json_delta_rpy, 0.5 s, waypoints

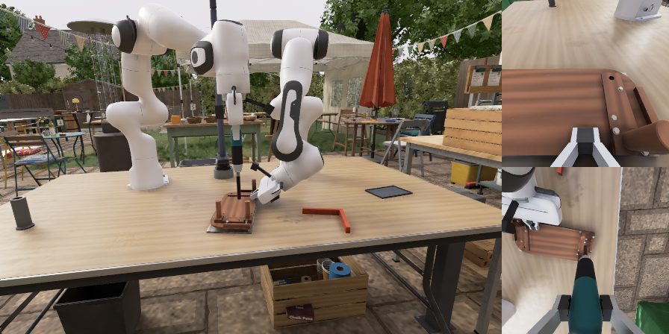R 574 24 288, 0 1 -100, 100 -7 0, 31. L 395 94 34, -21 -83 -52, -97 24 -1, 0. Camera 1301 -38 380, -96 13 -25, 14 99 -3

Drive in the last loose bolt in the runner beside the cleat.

{"right": {"position": {"x": 0.1, "y": 0.1, "z": 0.8}, "grip": 0.27}, "left": {"position": {"x": -1.8, "y": 0.1, "z": -5.9}, "rotation": {"roll": 0.4, "pitch": 0.2, "yaw": 0.0}}}
